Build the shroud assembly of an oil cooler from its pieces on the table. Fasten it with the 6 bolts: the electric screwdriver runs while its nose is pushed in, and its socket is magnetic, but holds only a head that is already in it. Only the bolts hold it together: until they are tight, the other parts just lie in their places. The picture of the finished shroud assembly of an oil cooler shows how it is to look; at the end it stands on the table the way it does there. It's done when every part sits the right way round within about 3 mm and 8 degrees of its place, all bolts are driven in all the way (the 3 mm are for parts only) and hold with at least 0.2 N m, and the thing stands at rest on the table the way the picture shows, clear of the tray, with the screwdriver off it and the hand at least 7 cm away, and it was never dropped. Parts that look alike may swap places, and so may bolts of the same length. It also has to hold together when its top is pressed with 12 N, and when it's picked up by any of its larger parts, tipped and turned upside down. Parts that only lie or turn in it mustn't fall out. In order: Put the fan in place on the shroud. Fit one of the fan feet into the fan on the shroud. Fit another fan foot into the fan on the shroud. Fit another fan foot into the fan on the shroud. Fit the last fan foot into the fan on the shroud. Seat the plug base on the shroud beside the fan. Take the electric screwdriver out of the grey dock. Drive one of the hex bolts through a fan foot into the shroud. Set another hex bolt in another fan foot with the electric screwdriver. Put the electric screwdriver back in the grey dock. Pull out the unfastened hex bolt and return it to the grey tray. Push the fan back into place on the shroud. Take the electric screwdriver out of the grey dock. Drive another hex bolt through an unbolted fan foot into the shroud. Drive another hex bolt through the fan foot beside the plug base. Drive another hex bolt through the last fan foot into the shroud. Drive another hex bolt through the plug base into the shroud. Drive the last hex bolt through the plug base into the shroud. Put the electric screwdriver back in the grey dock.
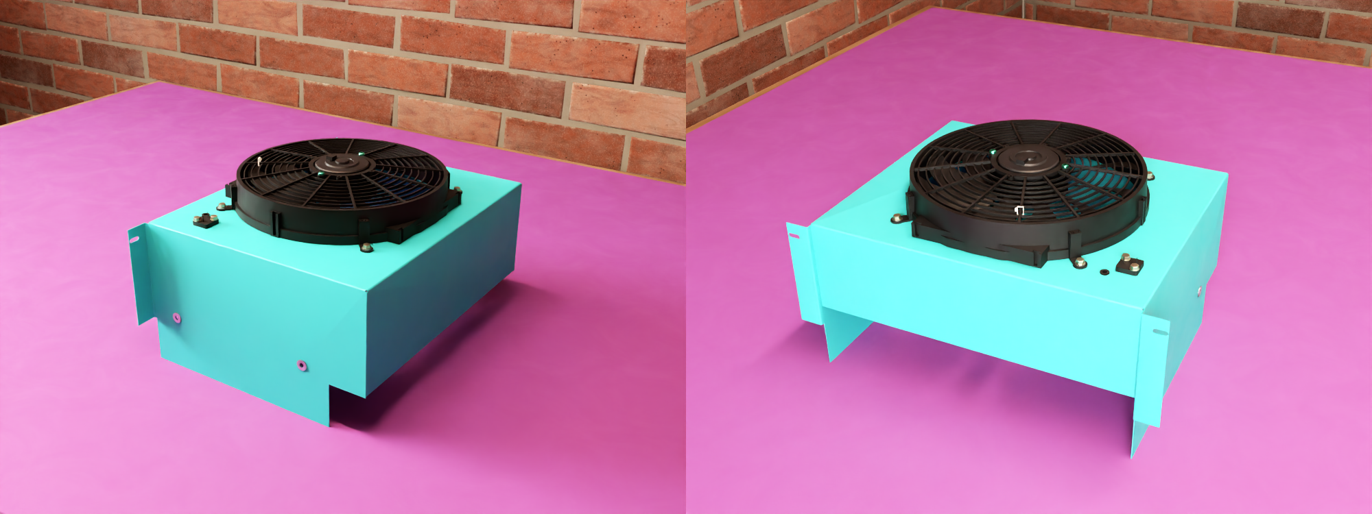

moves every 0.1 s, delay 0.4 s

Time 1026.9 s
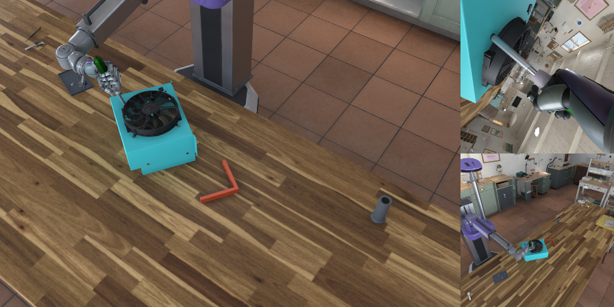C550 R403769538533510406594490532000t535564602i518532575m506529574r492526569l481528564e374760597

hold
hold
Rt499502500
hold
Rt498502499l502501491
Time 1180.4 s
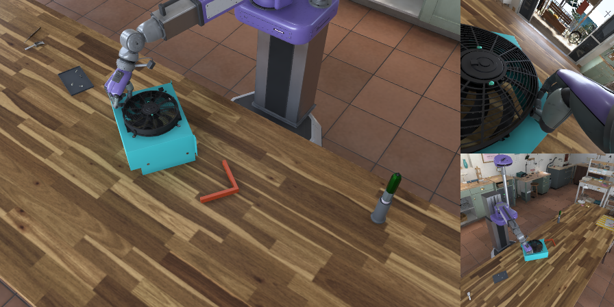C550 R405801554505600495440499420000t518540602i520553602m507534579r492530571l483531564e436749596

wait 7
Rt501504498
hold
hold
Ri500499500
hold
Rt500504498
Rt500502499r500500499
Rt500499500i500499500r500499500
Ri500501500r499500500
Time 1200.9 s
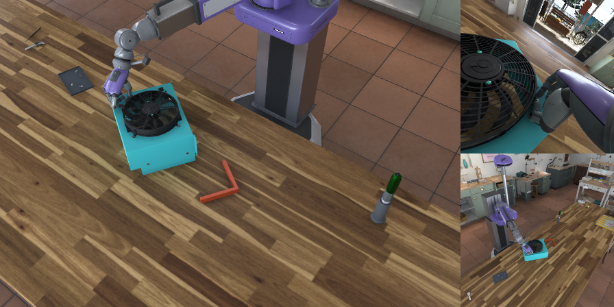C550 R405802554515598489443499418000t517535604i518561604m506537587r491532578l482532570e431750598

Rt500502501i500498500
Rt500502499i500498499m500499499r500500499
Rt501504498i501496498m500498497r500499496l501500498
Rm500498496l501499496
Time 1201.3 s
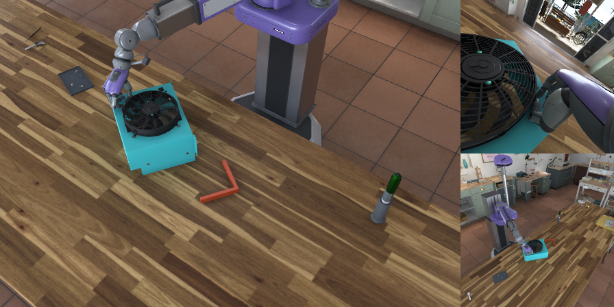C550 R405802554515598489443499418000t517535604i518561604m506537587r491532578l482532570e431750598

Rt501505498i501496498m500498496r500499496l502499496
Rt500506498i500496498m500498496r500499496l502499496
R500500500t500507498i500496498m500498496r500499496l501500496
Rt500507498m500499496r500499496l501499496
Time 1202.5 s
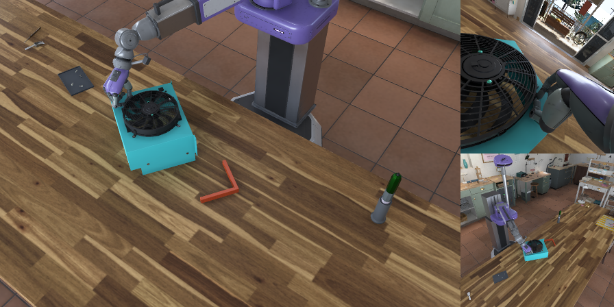C550 R405802555515598489443499418000t518538604i520555602m507532574r492528567l484531558e431750599

R499504498t500507495
Rt500508497i501497499
hold
hold
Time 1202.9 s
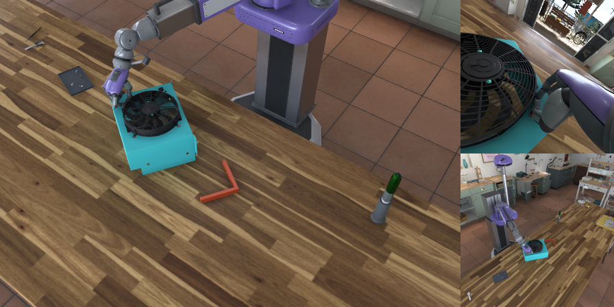C550 R404802555515598489443500418000t518538604i520554601m507532571r492528564l483531557e431751598

hold
hold
hold
hold
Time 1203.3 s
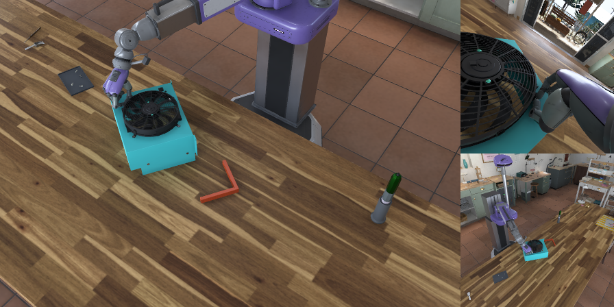C550 R404802555515598489443500418000t518538604i520554601m507533570r492528563l483531557e431750598

hold
hold
hold
hold
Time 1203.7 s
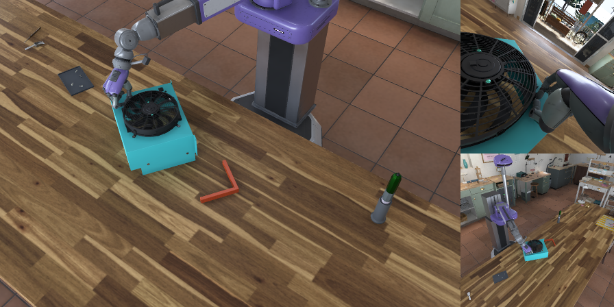C550 R404802555515598489443500418000t518538604i521554601m507533570r492528563l483531557e431750598

hold
hold
hold
hold
hold
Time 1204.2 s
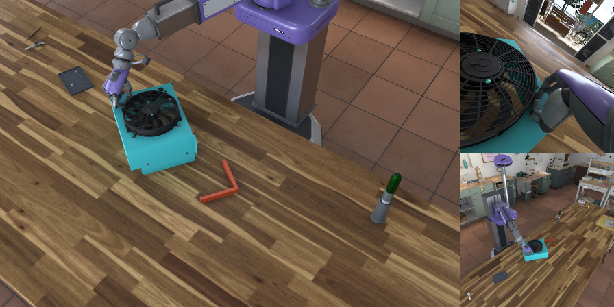C550 R404802555515598489443500418000t518538604i521554601m507533570r492528563l483531557e431750598

hold
hold
hold
hold
hold
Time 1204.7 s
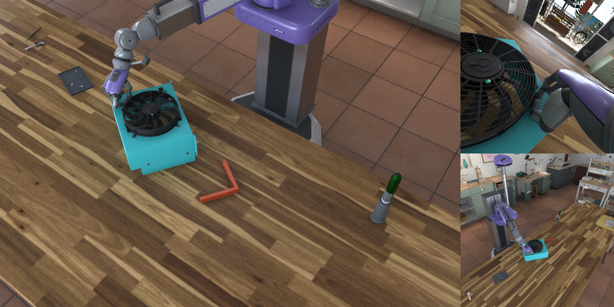C550 R404802555515598489443500418000t518538604i521554601m507533570r492528563l483531557e431750598

Rt500508496
hold
hold
hold
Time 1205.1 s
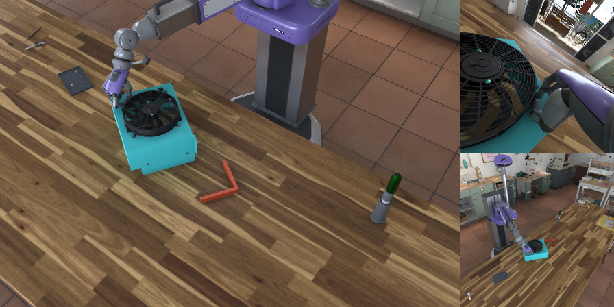C550 R404802555515598489443500418000t518538604i521554601m507533570r492528563l483531557e431750598

hold
hold
Ri500496499
hold
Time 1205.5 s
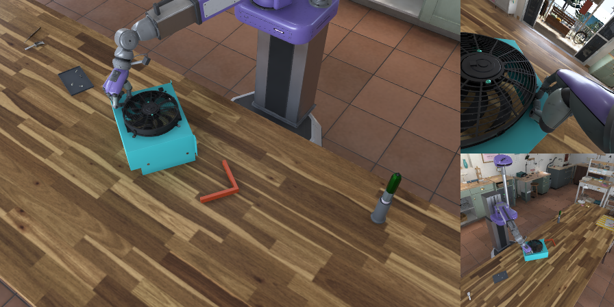C550 R405802555515598489443500418000t518538604i521554601m507533570r492528563l483531557e431750598

hold
hold
hold
hold
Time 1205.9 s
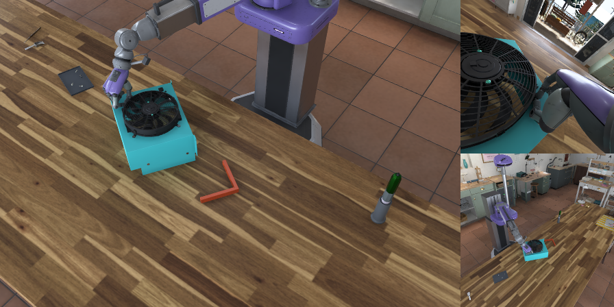C550 R405802555515598489443500418000t518538604i520554601m507533570r492528563l483531557e431750598

hold
hold
hold
hold
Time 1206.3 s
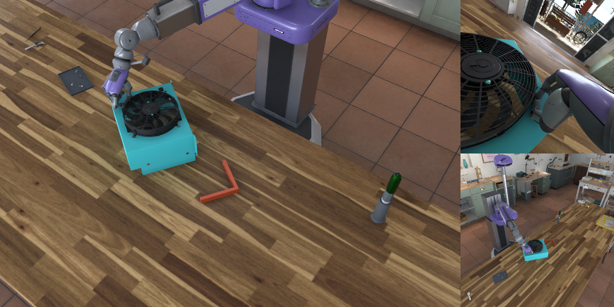C550 R404802555515598489443500418000t518538604i520555602m507533570r492528563l483531557e431750598

hold
hold
hold
hold
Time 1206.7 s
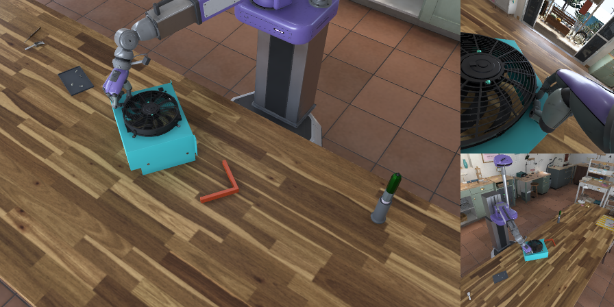C550 R404802555515598489443500418000t518538604i520555602m507533570r492528563l483531557e431750598

hold
hold
hold
hold
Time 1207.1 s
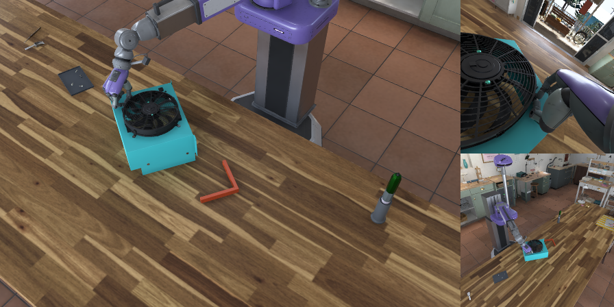C550 R404802555515598489443500418000t518538604i520554602m507533570r492528563l483531557e431750598

hold
Rt500505497i500498499
R500504500t500501500i500499500
R500502500t500499500i500501500
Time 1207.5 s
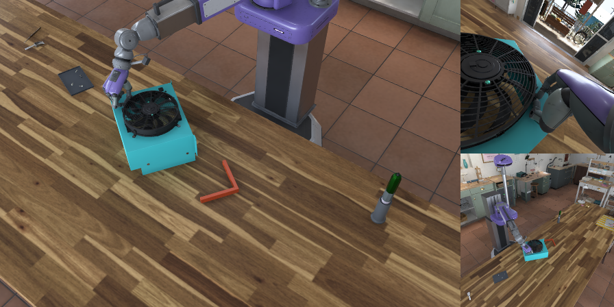C550 R404802555515598489443500418000t518538604i520554601m507533570r492528563l483531557e431750598

Ri500501501
R500501500
R500499500t500499501i500501501
R499498501t500495500i500504501
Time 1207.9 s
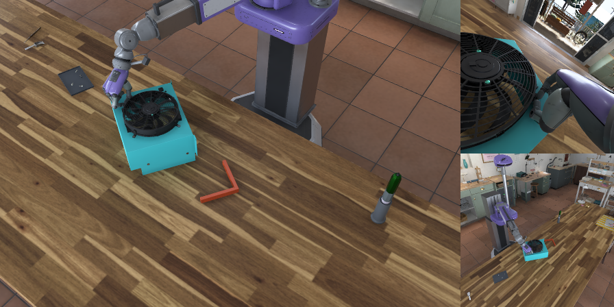C550 R404802554515598489443500418000t518538604i520554601m507533570r492529563l483531557e431750598

R498496502t500491501i499509502m500501506r500500505l500500505
R498495502t500494501i498507502m500502509r500501509l499500507
R499497502t500499500m500502509r500501510l499501508
Ri499501501m499502508r499502509l499501507
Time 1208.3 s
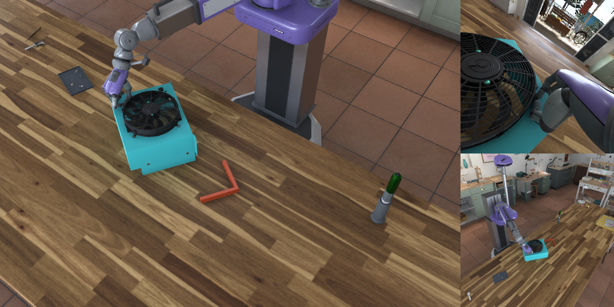C550 R404802554515598490443500418000t518536604i520556602m507533570r492529563l483531557e431750598

Rm500501503r499502506l500501506
Rm500501503l500501505
Rm500501503r500501502
hold
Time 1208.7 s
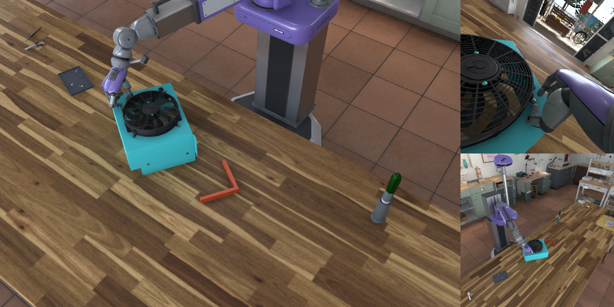C550 R403801555515598490443500418004t518530605i518563604m507535579r492529572l483531565e430749599

Rm500501502
Rm500500502
hold
Rm500500502
hold
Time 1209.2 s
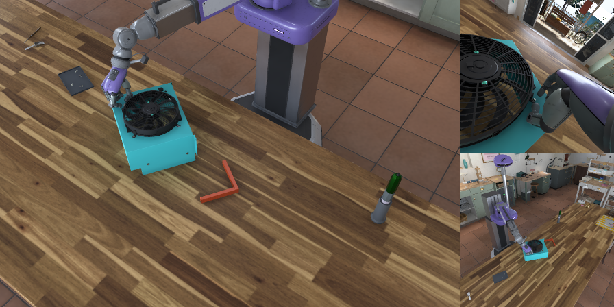C550 R403801555515598490443500418004t518531604i518564604m507536586r491531578l482532570e430749599

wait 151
Rt500502500i500499500
R501499500501500502500t500502499m500500499
R502499499503501505500t500505498i501496498m500499497r500499497l500500498
R503499499504502506500t500506497i501494497m500498496r500499496l501499496
R503499499503502505500t500506498m500498496r500499496
R502500500502502504500t500498502i500502502m499501503r500501502l500501502
R501501500t500496502m500501503r500501503l500501502
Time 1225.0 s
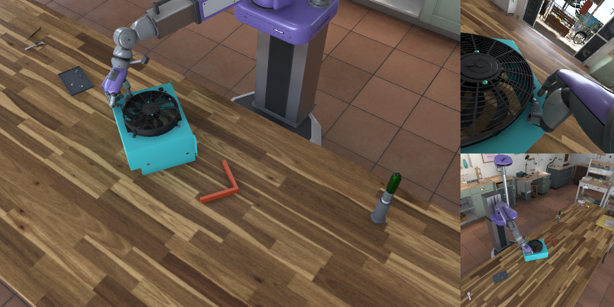C550 R404801555512599491442500418001t518534603i518562604m507536586r491531577l482532570e432749597

Rl500501502
Rm500501501l500500502
hold
hold
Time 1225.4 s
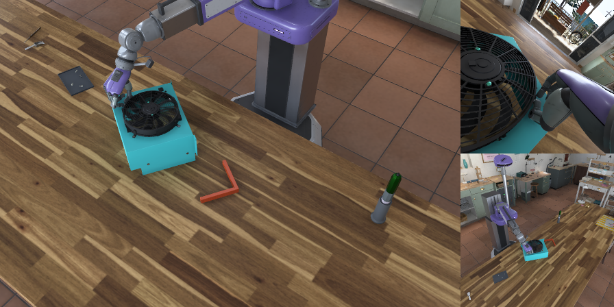C550 R404801554506600495440499420000t518535603i519561604m506535586r491531577l482532569e435749596

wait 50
Rt500502500i500497499
Ri500498499
Rt500504498i500495497m500499496r500499496l501500497
Rt500505498m500498496l501499496
Rt500503499m500498496r500499496l501499496
Rt500503499i500498499m500498496r500499496l501499496
Rt500503499i500498500m500498496r500499496l501499496
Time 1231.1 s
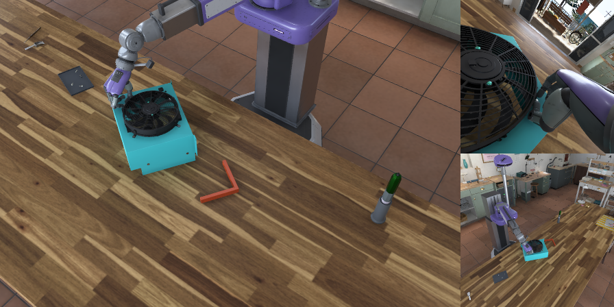C550 R404801554506600495440499420000t518536603i519559603m506536586r491531577l482532570e435749596

Rt500504499i500497500m500499496r500499496l501499496
Rm500499496r500499496l501500496
Rt501505499i501497499m500499496r500499496l501500497
Rm501499496r500499496l500500498
